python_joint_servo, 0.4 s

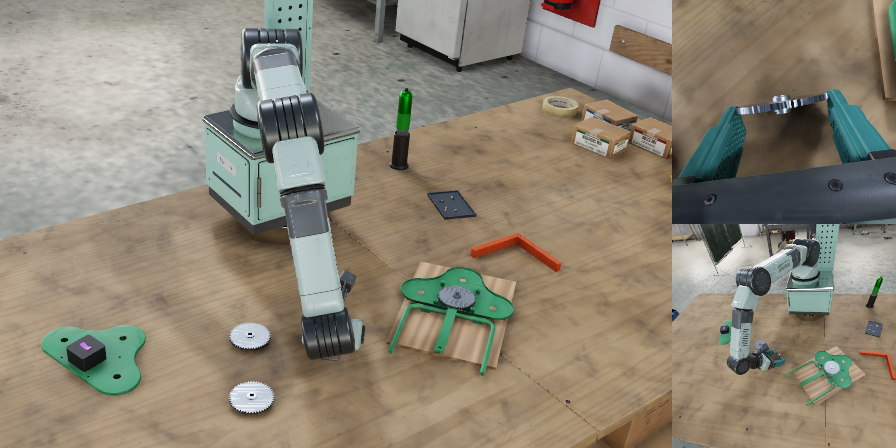R joints 28 81 9 64 6 86 16, 407 -139 789, -60 52 -61, 65 76 0, 73. Camera 1353 -860 1736, -68 51 -52, 57 82 5
arm.servo_j([0.481, 1.406, 0.165, 1.118, 0.106, 1.503, 0.281])
arm.gripper.move(0.073)

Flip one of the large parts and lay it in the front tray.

arm.servo_j([0.459, 1.248, 0.133, 1.344, 0.076, 1.163, 0.288])
arm.gripper.move(0.069)
